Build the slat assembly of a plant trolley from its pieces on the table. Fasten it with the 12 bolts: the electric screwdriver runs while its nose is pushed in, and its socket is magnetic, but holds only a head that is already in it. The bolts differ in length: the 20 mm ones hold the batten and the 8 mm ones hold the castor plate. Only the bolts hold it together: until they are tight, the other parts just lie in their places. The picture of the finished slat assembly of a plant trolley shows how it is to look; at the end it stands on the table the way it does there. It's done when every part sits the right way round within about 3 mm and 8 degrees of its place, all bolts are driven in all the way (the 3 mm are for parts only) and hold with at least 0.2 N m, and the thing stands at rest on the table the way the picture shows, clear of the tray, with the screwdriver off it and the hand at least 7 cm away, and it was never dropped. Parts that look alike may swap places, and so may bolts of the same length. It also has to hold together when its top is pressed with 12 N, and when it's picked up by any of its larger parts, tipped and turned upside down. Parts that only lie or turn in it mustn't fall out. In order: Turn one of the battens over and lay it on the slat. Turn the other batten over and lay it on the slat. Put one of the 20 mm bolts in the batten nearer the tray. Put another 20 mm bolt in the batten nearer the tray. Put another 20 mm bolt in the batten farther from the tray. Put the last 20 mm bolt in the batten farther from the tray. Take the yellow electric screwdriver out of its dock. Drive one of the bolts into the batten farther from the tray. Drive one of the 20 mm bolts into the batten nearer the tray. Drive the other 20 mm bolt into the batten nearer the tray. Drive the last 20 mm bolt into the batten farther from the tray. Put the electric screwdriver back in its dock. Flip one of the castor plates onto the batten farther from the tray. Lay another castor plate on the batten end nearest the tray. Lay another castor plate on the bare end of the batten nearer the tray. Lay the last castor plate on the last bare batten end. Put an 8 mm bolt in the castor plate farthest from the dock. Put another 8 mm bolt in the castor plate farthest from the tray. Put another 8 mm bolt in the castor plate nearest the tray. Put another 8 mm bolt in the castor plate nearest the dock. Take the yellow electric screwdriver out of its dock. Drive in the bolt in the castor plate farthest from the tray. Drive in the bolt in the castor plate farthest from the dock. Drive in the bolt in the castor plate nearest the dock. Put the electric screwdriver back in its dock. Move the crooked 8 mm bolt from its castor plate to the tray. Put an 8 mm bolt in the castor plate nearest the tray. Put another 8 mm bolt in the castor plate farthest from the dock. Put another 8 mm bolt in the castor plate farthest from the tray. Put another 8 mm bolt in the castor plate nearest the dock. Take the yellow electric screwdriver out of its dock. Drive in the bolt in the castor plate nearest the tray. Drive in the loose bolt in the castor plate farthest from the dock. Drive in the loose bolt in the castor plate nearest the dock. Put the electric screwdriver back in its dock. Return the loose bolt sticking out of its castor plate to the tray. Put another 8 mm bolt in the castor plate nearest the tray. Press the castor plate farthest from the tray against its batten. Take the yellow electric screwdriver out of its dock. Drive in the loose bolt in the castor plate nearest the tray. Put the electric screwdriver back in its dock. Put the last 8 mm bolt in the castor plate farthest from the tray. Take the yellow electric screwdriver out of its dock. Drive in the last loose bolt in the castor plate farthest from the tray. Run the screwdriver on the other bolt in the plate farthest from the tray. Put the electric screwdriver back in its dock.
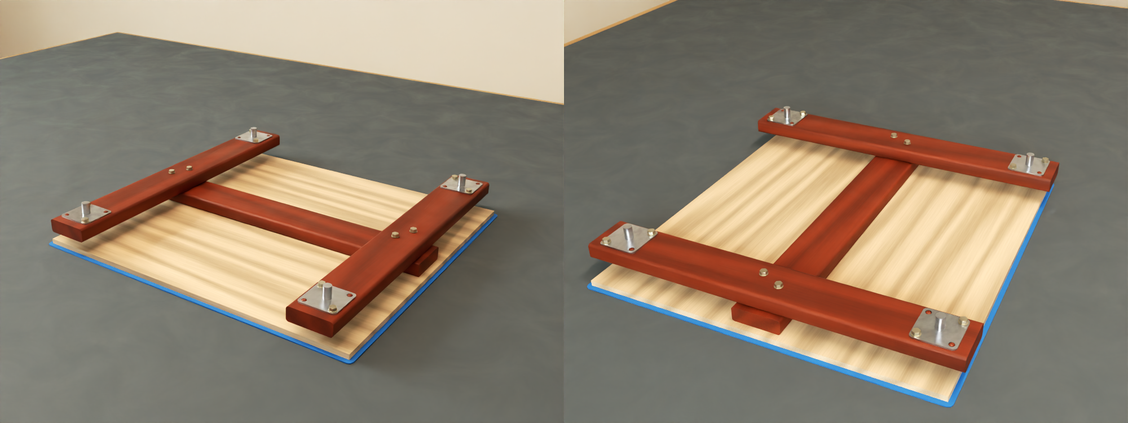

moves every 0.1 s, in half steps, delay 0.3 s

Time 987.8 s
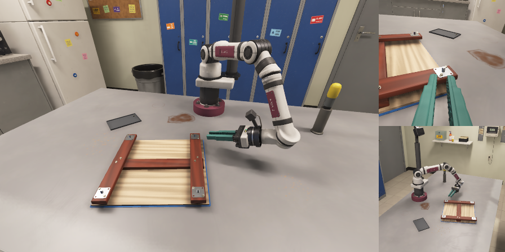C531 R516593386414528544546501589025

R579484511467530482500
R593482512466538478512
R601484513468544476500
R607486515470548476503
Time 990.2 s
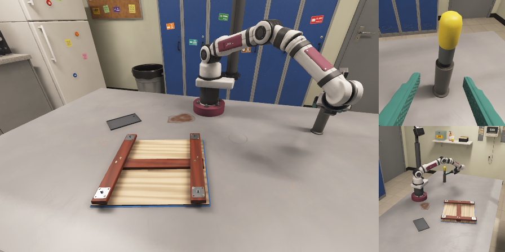C531 R628574400551551569581501441066

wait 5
R500500500500500500492
R504502504
R511502511500500500490
R520506523
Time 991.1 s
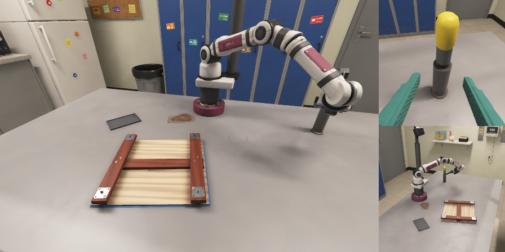C531 R628574400551551569580501440066

R524510532500502498500
R529510538
R529508538
R524504534
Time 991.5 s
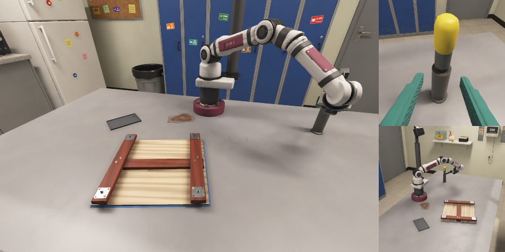C531 R632575405552550569580500440056

R520500529
R513500521
R509500511
R504500506
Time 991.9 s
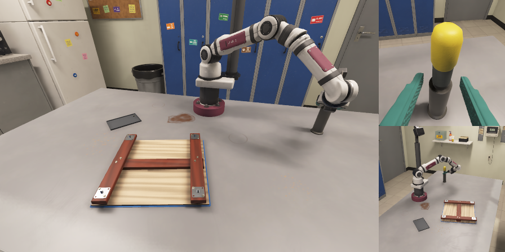C531 R637577411552550569580500440056

hold
hold
R500500500500500500460
R500500500500500500460
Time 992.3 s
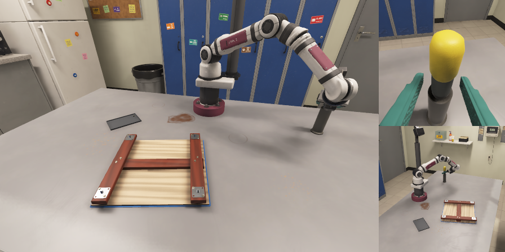C531 R639577414552550569580500440056

R500500500500500500460
R500500500500500500461
hold
hold
hold
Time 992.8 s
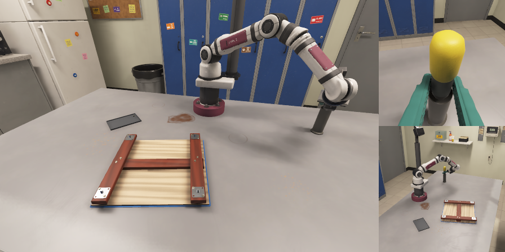C531 R639577414552550569580500440030

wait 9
R500498500
R500490500
R502478500
R502462498
R502450498
R502440496
R502432498
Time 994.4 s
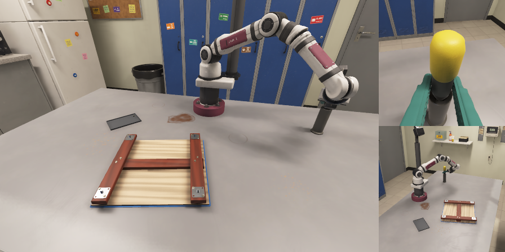C531 R639575414552551569580500440030

R498426500
R494424500
R492424499500498500500
R486430497498496500500
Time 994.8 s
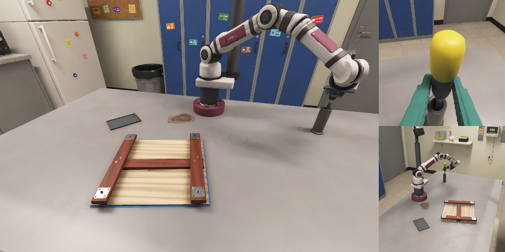C531 R639562413552551569580500440030

R473444492492496501500
R457462485486496501500
R436478478482494501500
R418492474478490504500
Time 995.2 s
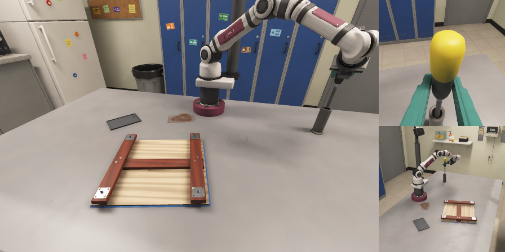C531 R637545413551552568581499441030

R404506469472486506500
R395514467470484506500
R390514469472482508500
R388512470475482510500
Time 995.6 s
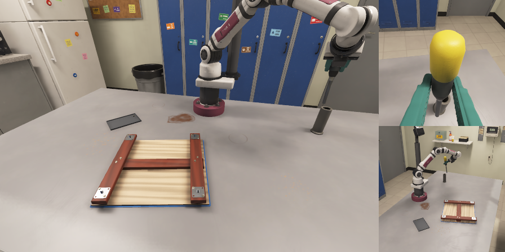C531 R622541408547563562583491445030

R388512470477482512500
R388514470477482514500
R388512474479480513500
R388512478481478513500
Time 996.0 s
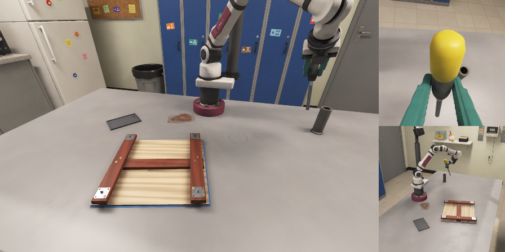C531 R602543402539575554589486456029

R386514476485478515500
R384514474487480515500
R384510478489480515500
R384508482491478517500
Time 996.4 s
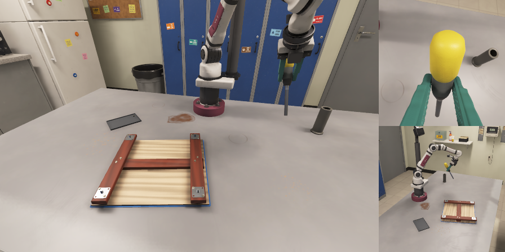C531 R575546396524586544595488472029

R383510484493478519500
R383514488495478518500
R385512492499476518500
R385512496501476518500
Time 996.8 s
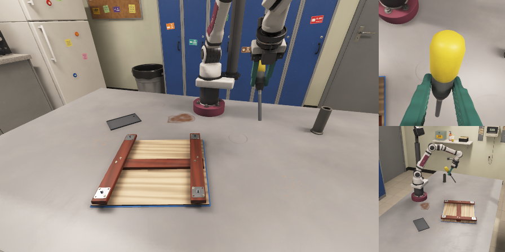C531 R554548392511591540599495485029

R386516498503476518500
R384518500507476518500
R382514504511478515500
R382510506511478515500
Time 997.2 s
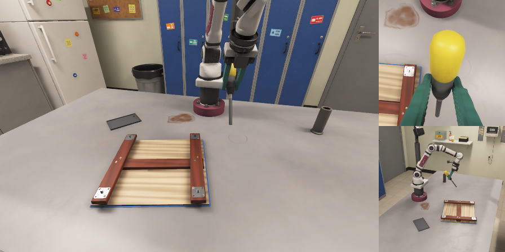C531 R529551391494592539600506501029

R384510504513476515500
R386510504517476515500
R388508506521476513500
R388506508521476513500
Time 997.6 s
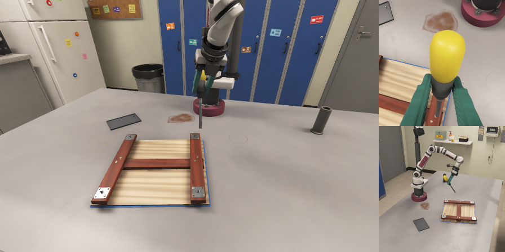C531 R501554392477587543597516520029

R386504508523476510500
R384504510525476510500
R387506512527476508500
R391510514529476508500
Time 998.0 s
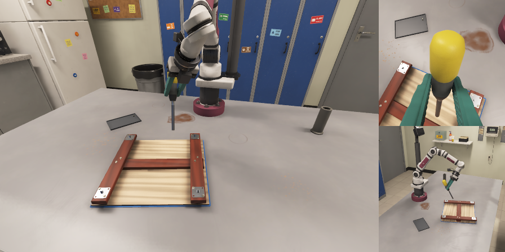C531 R478556393462578550591519538029

R389514518530476506500
R393518519530478504500
R409520516526482502500
R427520511522484502500
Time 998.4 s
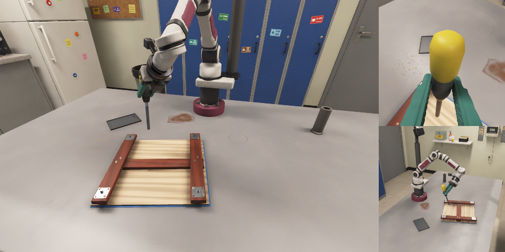C531 R457557396452567557583515553029

R444520508518486503500
R462518507512490501500
R480514501
R492510499502498500500
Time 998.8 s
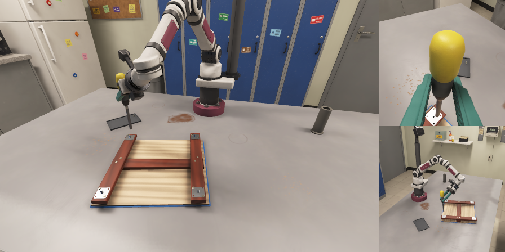C531 R436561400443554562575503566029

R498506500
hold
hold
R500500500502500500500
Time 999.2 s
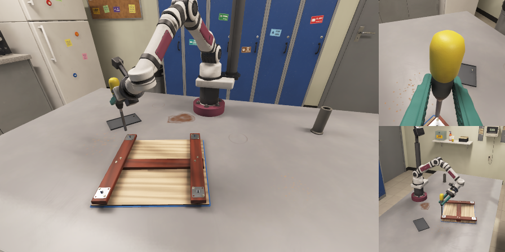C531 R432564400441551562573501568029

hold
hold
hold
R500498500
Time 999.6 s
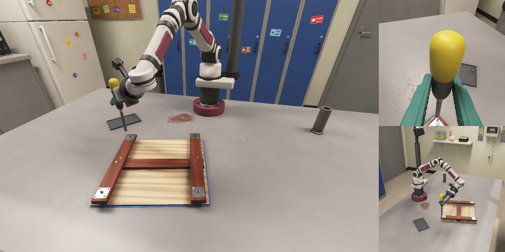C531 R432564401441551563573500568029

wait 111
R502500500498500502500
R506502500498500504500
R512506499498500506500
R518512499499500510500
R516512499497500508500
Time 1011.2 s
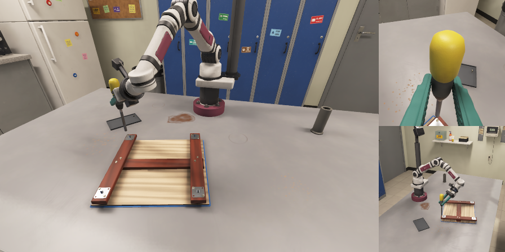C531 R432564401440551562573501569029

R510510499498500504500
R504506500
R502504500500500502500
R500504500
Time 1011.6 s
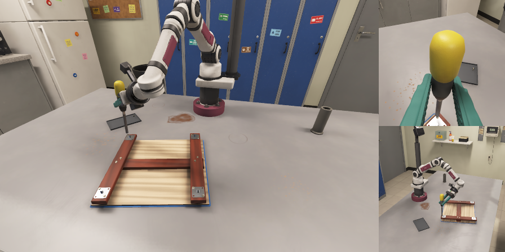C531 R435567400437548561572507569029

hold
R498502500
R498504500
R498504500
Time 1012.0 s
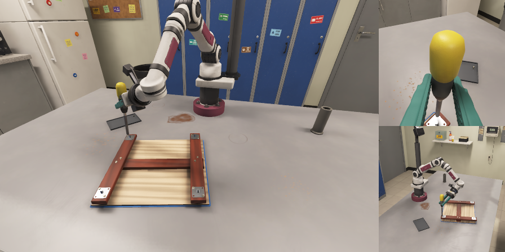C531 R436568400437547561572508569029

R498506498
R498508498500500498500
R496508500500500498500
R494506500500500498500
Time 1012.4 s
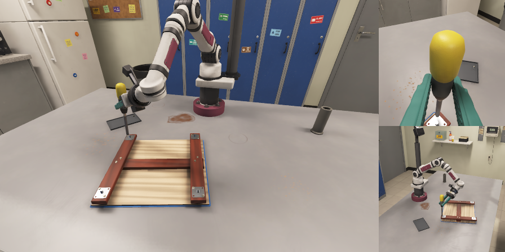C531 R436568400437547561572507569029

hold
hold
hold
R496504500500500500500
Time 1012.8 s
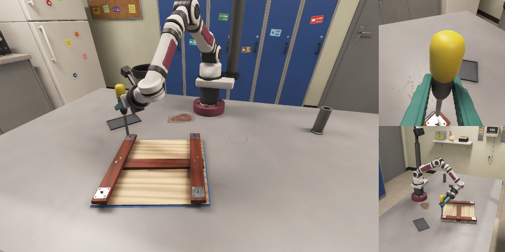C531 R435569400438549562573505568029

R496502500500500498500
R494502500500500498500
R494502498500500498500
R494502498500500496500
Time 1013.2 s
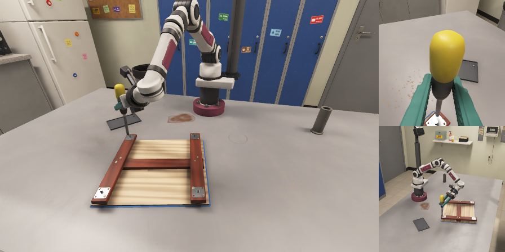C531 R435569400439549562573504568029

R494502498500498498500
R494500498500498498500
hold
R496502498500500500500
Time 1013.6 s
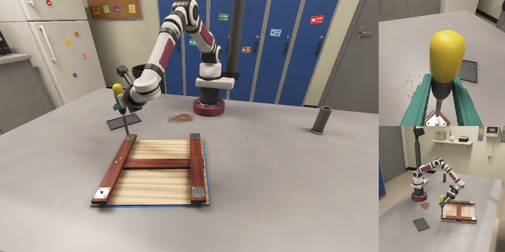C531 R434569400440550563573501568029

hold
R498502500
hold
hold
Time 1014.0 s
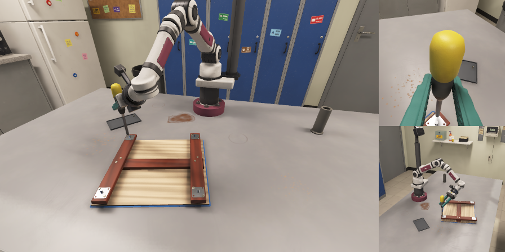C531 R433569399441551563573499569029

hold
hold
hold
hold
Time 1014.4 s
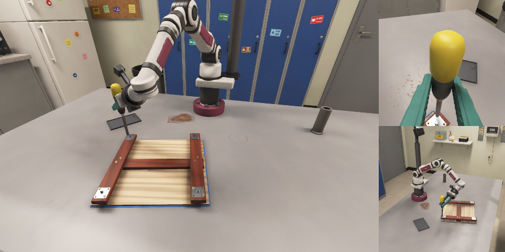C531 R433569400441551563573499569029

hold
hold
hold
hold
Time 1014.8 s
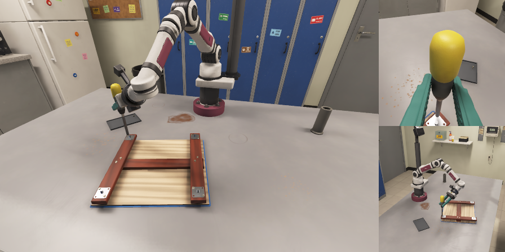C531 R433569400441551563573500569029

hold
hold
hold
hold
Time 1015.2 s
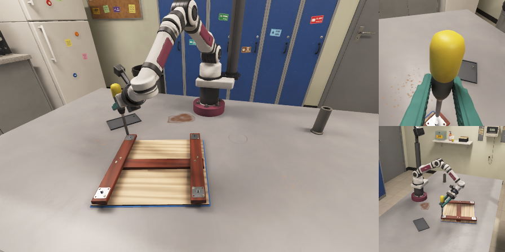C531 R433569400441551563573500569029

hold
hold
hold
hold
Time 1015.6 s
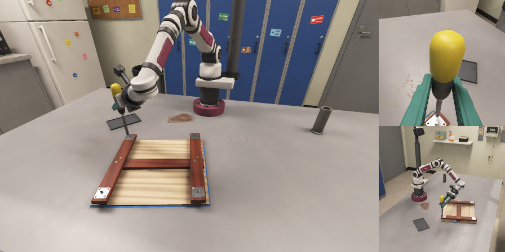C531 R433569400441551563573500569029

hold
hold
hold
hold
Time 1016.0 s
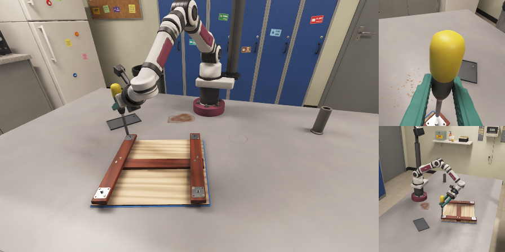C531 R433569400441551563573500569029

hold
hold
hold
hold
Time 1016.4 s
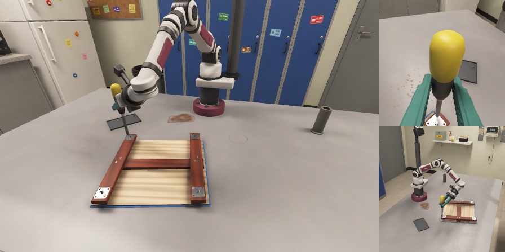C531 R433569400441551563573500569029

hold
hold
hold
hold
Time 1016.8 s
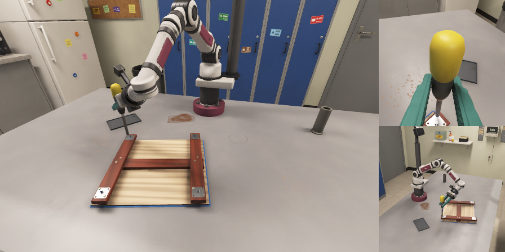C531 R433569400441551563573500569029

hold
hold
hold
hold
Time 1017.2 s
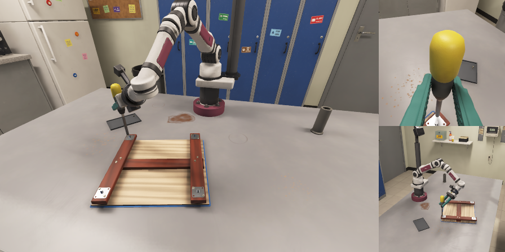C531 R433569400441551563573500569029

hold
hold
hold
hold
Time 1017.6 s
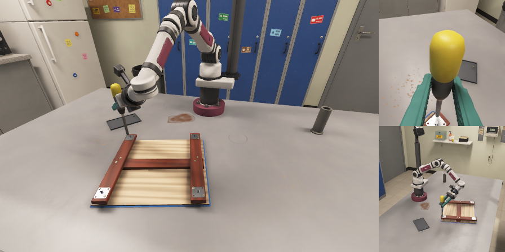C531 R433569400441551563573500569029

hold
hold
hold
hold
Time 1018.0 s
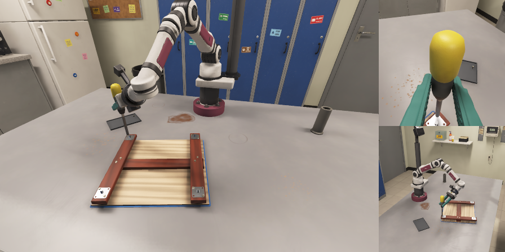C531 R433569400441551563573500569029

hold
hold
hold
hold
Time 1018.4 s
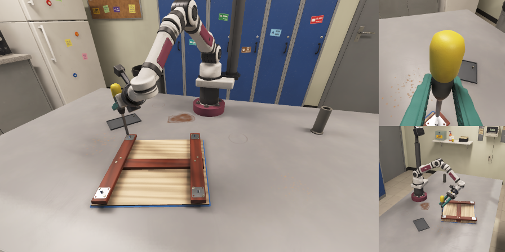C531 R433569400441551563573500569029

hold
hold
hold
hold
